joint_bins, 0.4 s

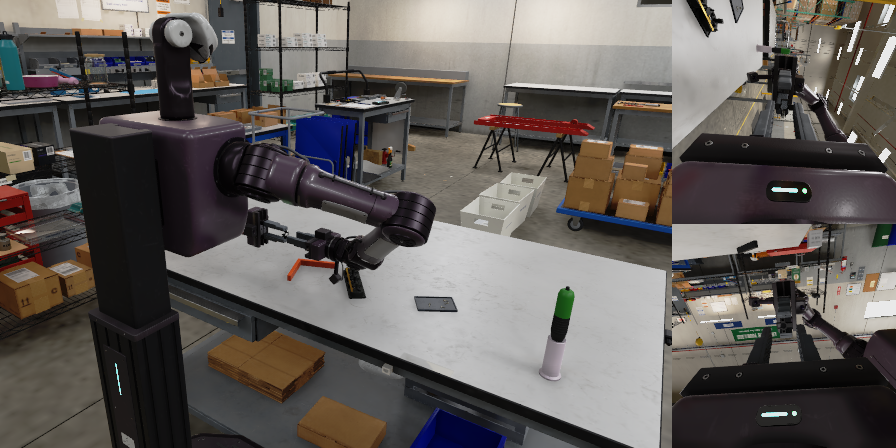R joints 59 68 -104 110 8 48 52, 379 -66 187, 1 100 -1, -100 1 1, 33. L joints 64 56 -111 111 15 36 -35, 378 -19 188, 1 -100 -1, 0 -1 100, 25. Torso joints 726. Base. Camera -655 -864 719, 79 51 -35, 55 -84 2

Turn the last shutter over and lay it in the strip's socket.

127 125 129 129 128 125 128 77 128 128 128 128 128 128 128 30 128 128 128 128
